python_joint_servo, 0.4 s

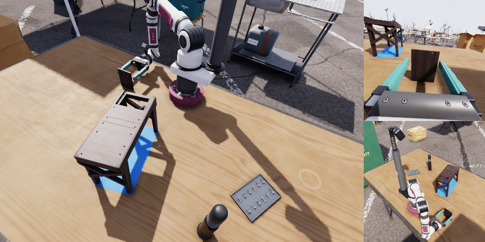R joints 116 72 108 26 109 -35, 100 -278 71, 100 5 0, 5 -100 0, 80. Camera 645 293 619, -59 -28 -76, -49 87 7
arm.servo_j([2.029, 1.265, 1.878, 0.446, 1.909, -0.611])
arm.gripper.move(0.080)

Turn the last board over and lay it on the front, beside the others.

arm.servo_j([2.020, 1.263, 1.885, 0.458, 1.906, -0.614])
arm.gripper.move(0.072)
